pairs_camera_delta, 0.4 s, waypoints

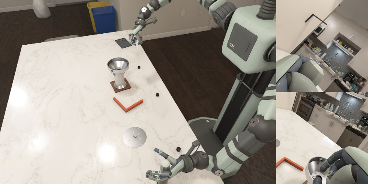R -7 -272 1113, 12 94 31, -81 28 -52, 6, tips 15 26 90, 15 53 91, 5 37 62, -8 34 55. L 57 251 687, -92 -37 10, 31 -56 77, 81, tips 13 9 103, 18 -89 104, 4 -86 105, -10 -89 103. Base. Camera 1613, -1 -71 -70

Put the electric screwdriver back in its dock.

R: position x=+0 y=+0 z=+0 rotation rx=+0.6 ry=+0.1 rz=+0.5 grip=+10 thumb thumb_x=+0 thumb_y=-12 thumb_z=+10 index index_x=-2 index_y=+14 index_z=+11 middle middle_x=+0 middle_y=+0 middle_z=+0 ring ring_x=+0 ring_y=+0 ring_z=-1 | L: position x=+0 y=+0 z=+1 rotation rx=+0.3 ry=+0.0 rz=+0.1 thumb thumb_x=+0 thumb_y=+1 thumb_z=+0 index index_x=+0 index_y=+0 index_z=+0 middle middle_x=+0 middle_y=-3 middle_z=+0 ring ring_x=+0 ring_y=-2 ring_z=+0 | base forward=+0 left=+1 turn_left=+0.0
